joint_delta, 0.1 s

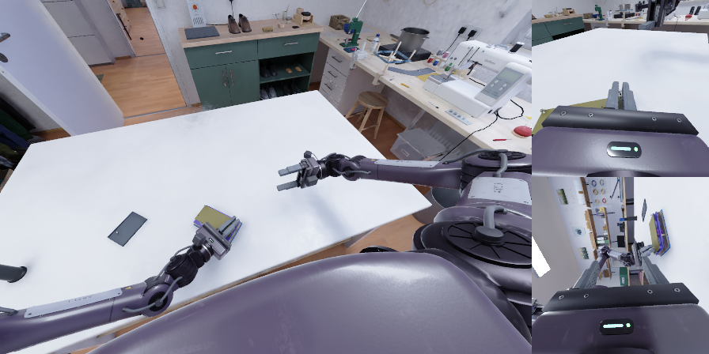R joints 54 71 -93 92 4 69 -36, 432 -187 169, 0 100 1, 0 1 -100, 78. L joints 52 50 -121 111 39 -2 -141, 391 -1 63, 55 -80 -24, -84 -53 -15, 6. Torso joints 715. Base. Camera 124 -25 657, 56 -19 -81, -33 -95 0

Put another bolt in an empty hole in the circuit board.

L497498500495501503501498 B500500500
